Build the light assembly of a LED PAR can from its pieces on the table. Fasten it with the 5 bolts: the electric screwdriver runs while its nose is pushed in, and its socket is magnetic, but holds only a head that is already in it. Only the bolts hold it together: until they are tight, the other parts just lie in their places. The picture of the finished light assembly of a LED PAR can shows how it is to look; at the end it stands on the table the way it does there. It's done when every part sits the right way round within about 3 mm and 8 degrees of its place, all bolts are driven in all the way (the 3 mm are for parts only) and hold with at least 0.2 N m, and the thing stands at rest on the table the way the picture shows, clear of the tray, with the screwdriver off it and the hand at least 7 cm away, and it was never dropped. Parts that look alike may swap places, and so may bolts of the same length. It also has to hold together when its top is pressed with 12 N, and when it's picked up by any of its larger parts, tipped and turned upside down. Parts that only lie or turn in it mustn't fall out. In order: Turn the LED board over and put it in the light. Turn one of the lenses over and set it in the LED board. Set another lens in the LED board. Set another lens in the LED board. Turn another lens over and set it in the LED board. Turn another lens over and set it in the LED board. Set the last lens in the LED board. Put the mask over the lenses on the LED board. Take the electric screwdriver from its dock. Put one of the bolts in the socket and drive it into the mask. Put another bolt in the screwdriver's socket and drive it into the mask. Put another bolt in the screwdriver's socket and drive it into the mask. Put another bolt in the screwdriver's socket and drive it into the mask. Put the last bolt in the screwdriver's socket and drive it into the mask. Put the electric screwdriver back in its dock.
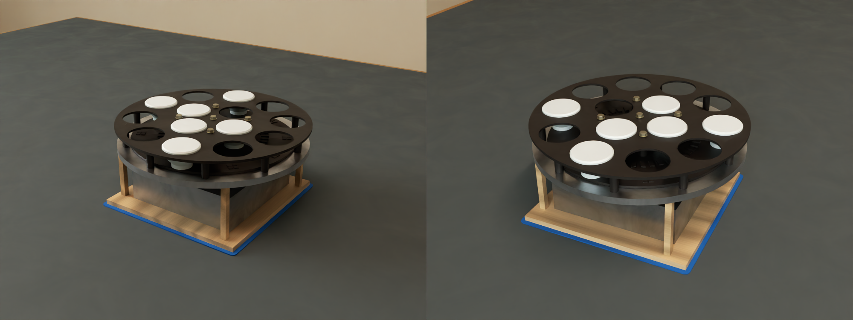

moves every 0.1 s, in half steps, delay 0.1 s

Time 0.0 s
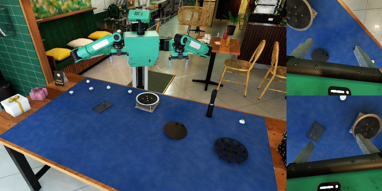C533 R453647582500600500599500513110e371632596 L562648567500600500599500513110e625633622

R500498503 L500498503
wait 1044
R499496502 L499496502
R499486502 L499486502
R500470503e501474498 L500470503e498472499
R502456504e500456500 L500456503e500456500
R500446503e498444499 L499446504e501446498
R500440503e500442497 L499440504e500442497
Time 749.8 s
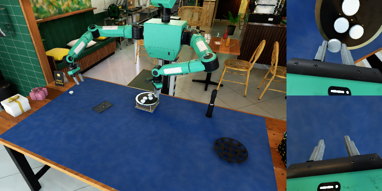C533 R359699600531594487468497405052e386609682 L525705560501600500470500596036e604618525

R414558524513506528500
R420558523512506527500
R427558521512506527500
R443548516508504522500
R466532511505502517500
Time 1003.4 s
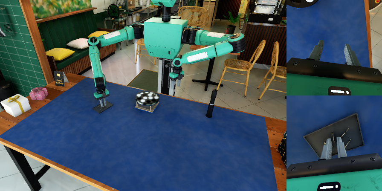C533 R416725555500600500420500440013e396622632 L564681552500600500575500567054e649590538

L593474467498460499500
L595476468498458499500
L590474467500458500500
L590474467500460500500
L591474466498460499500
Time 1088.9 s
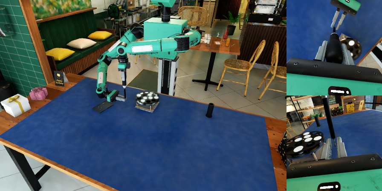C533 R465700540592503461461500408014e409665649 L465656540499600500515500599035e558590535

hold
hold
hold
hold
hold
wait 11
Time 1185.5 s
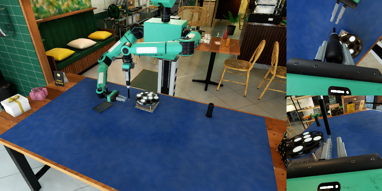C533 R465700539592503462462500408013e410667648 L475656541499600500515500599035e569594530

L583500533
L584500536
L584498536498500499500
L583498533
L581498534
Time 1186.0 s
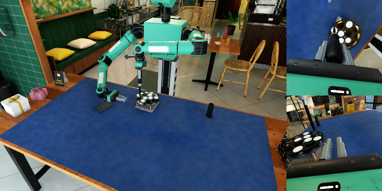C533 R465700539592503462462500408013e410667648 L497656549499600499515501599035e587593526

L573500530
L555504524
L538508517
L518510509
L506508505
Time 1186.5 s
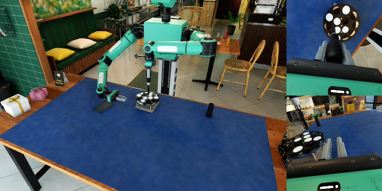C533 R465700539592503462462500408013e410667648 L509659555499600500515500599035e597594525

hold
L502498501
hold
hold
hold
hold
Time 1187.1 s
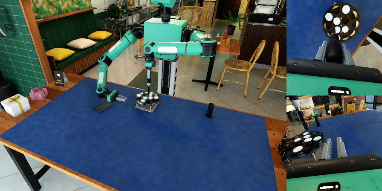C533 R465700539592503462462500408013e410667648 L509659555499600500515500599035e597594525

hold
hold
hold
hold
hold
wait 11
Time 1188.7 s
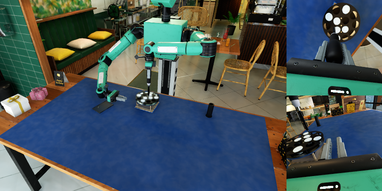C533 R465700539592503462462500408013e410667648 L509659555499600500515500599035e597594525

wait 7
L500498503
L496502505
L495504503
L498502503
L500502503
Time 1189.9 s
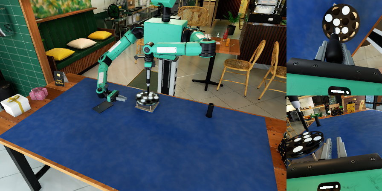C533 R465700539592503462462500408013e410667648 L508660555499600500515500599035e596595525

hold
L503502502
L503504502e500498500
L503506502
L503506502
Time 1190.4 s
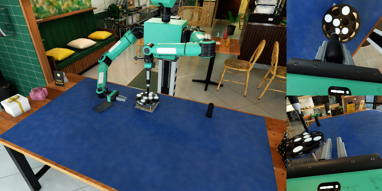C533 R465700539592503462462500408013e410667648 L508662555499600500515500599035e595595525

L502508501
L502508501
L502508501
L503506502
L503504502
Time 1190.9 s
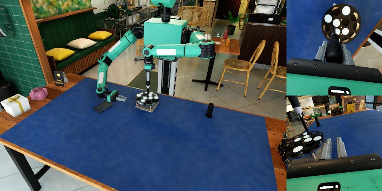C533 R465700539592503462462500408013e410667648 L508665555499600500515500599035e595596525

L502504501
L502504501
L502502501
L503496502
hold
hold
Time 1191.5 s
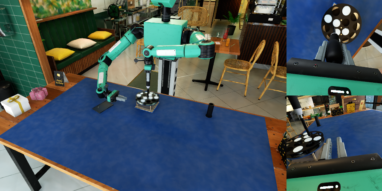C533 R465700539592503462462500408013e410667648 L508666555499600499515501599035e595597525

hold
hold
hold
L502498501
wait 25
L503502502
L503506502
L503508502
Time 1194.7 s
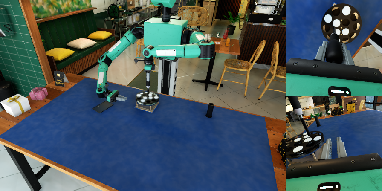C533 R465700539592503462462500408013e410667648 L508666555499600499515501599035e595597525

hold
L503506500
hold
hold
hold
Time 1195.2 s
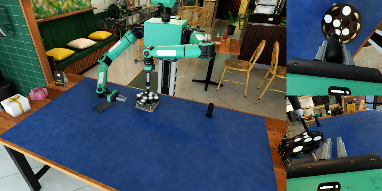C533 R465700539592503462462500408013e410667648 L508667555499600500515500599035e595598525

Le501524498
L503508502
hold
hold
R499500502498500503500 L502506501
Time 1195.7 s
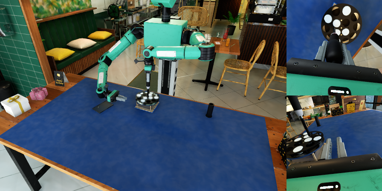C533 R465700539592503462462500408013e410667648 L508667555499600500515501599035e595600524

R493502505494500511500 L502508501
R482504506491498521500
R473508509485496532500
R464510513479494539500
R459510516477492545500 L503508502
